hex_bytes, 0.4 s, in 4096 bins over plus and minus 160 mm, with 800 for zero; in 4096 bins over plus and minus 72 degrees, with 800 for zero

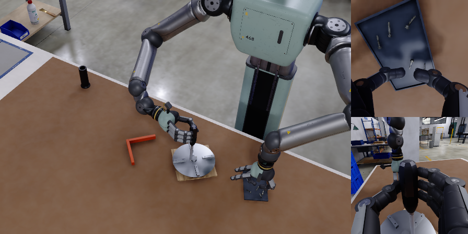R 93 1266 1103, 81 5 -58, -58 -3 -81, 23, tips 0 -21 145, 23 20 146, 0 19 146, -23 19 147. L 368 1453 984, -3 100 2, 88 3 -47, 12, tips 0 16 129, 23 -103 129, 0 -14 131, -23 -103 129. Base. Camera 1477, 2 73 68, 100 -2 0

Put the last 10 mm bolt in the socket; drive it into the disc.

7F07E6810800800800F07800800800800800800800800800800800800800800800800800800E7A800800800800800800800800800800800800800800800
